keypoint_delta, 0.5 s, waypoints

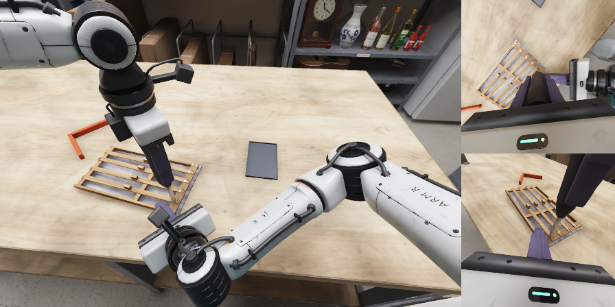R -170 462 236, -52 53 67, 79 0 61, 0. L -144 344 262, 0 100 0, 61 0 -79, 36. Base. Camera 500, 0 74 67, 100 0 0

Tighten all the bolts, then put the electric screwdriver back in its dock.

R501503500497502497504502503 L491445497494500506506500491 B500500500
